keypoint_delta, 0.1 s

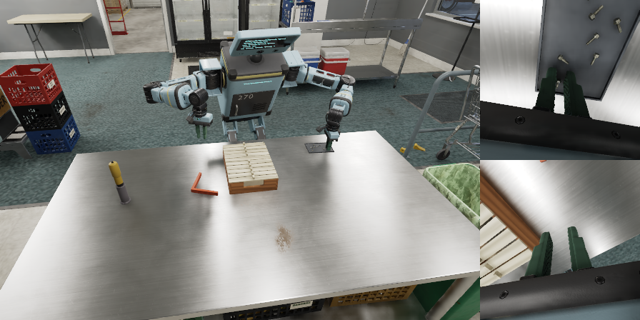R -194 742 1202, -1 100 -1, -97 -1 23, 22. L 510 906 1340, 0 100 0, -3 0 100, 12. Base. Camera 1681, 0 60 80, 100 0 0

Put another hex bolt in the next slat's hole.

R500500500 L500500500500500488500500512 B500500500
